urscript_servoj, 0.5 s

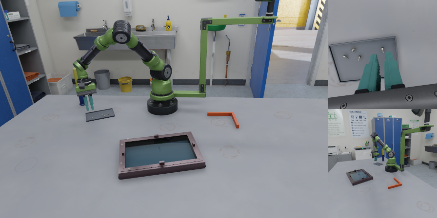R joints 30 41 -59 111 30 73 15, 131 -360 62, 15 9 -98, 50 -87 -1, 13. Camera 1145 189 581, -88 -14 -45, -14 99 -4
servoj([0.5236, 0.7142, -1.0262, 1.9298, 0.5241, 1.2821, 0.2698])
rq_move(220)

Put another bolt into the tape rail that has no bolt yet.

servoj([0.5314, 0.7244, -1.0186, 1.9353, 0.5463, 1.2610, 0.2620])
